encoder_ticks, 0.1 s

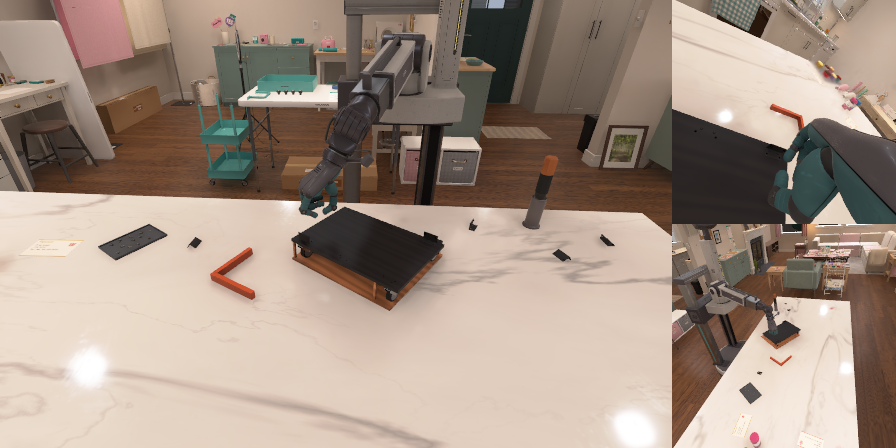R joints 15 80 92 -25 -57 50, 659 -218 117, -4 5 -100, 57 -82 -7, 1, tips 17 33 104, 18 63 105, 6 36 87, -9 31 78, -18 32 70. Torso joints 685. Base. Camera 1442 -110 573, -85 -8 -52, -8 100 -1
2221,2958,92,1763,1400,2612,1,17,33,104,18,63,105,6,36,87,-9,31,78,-18,32,70,685,0,0,2048

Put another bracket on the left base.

2159,2965,72,1703,1319,2776,1,17,33,105,18,63,105,6,36,86,-9,31,77,-18,33,71,685,0,0,2048
